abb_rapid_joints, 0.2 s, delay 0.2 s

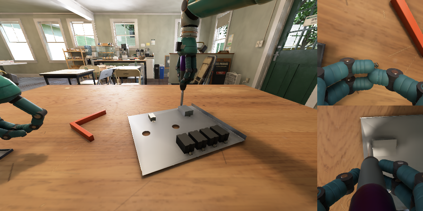R joints 107 25 -65 31 -96 92 7, 666 -102 147, -2 4 -100, -94 -35 0, 19, tips 0 -19 145, 12 19 147, -12 17 146. L joints 108 94 -111 122 -94 48 -23, 424 322 62, 15 -12 -98, 28 -95 16, 0, tips 0 6 129, 12 -4 130, -12 -3 130. Torso joints 429. Base. Head 0 24. Camera 194 0 238, 91 0 -41, 0 -100 0
T_ROB_R: MoveAbsJ [106.6,25.2,-64.7,30.7,-95.9,92.3,6.9], vmax, fine, tool0;
T_ROB_R: g_MoveTo 19.4;
T_ROB_R: Set_thumb [0.0,-18.7,145.1];
T_ROB_R: Set_index [11.5,18.7,146.6];
T_ROB_R: Set_middle [-11.5,16.8,146.2];
T_ROB_L: MoveAbsJ [108.0,94.0,-111.2,122.4,-94.1,47.7,-22.8], vmax, fine, tool0;
T_ROB_L: g_MoveTo 0.0;
T_ROB_L: Set_thumb [0.0,5.8,128.6];
T_ROB_L: Set_index [11.5,-3.6,129.9];
T_ROB_L: Set_middle [-11.5,-3.0,130.0];
Set_torso [429.1];
Set_base [0.0,0.0,0.0];
Set_head [0.0,24.1];

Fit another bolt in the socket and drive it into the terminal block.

T_ROB_R: MoveAbsJ [105.9,24.1,-64.9,28.7,-96.0,91.4,5.8], vmax, fine, tool0;
T_ROB_R: g_MoveTo 4.6;
T_ROB_R: Set_thumb [0.0,11.9,128.5];
T_ROB_R: Set_index [11.5,-7.6,135.5];
T_ROB_R: Set_middle [-11.5,-8.0,135.4];
T_ROB_L: MoveAbsJ [103.8,93.9,-107.2,117.1,-75.7,42.1,-72.9], vmax, fine, tool0;
T_ROB_L: Set_thumb [0.0,4.3,127.7];
T_ROB_L: Set_index [11.5,-1.9,129.2];
T_ROB_L: Set_middle [-11.5,-1.7,129.4];
Set_base [0.0,0.1,0.0];
Set_head [0.0,24.2];
